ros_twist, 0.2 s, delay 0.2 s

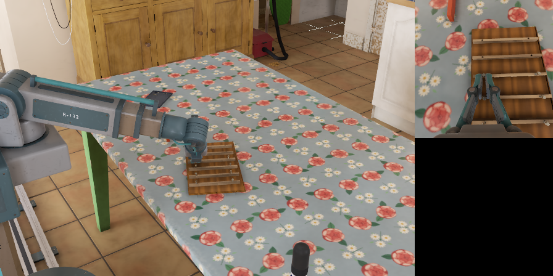R 551 -161 35, 28 55 -79, 90 -44 1, 6. Base. Camera -124 -1386 914, 44 75 -50, 86 -52 -2

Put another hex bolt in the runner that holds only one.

twist: {linear: {x: 0.000, y: 0.000, z: -0.007}, angular: {x: 0.00, y: 0.00, z: 0.00}}
gripper: {position: 0.005}
cmd_vel: {linear: {x: 0.000, y: 0.000}, angular: {z: 0.00}}
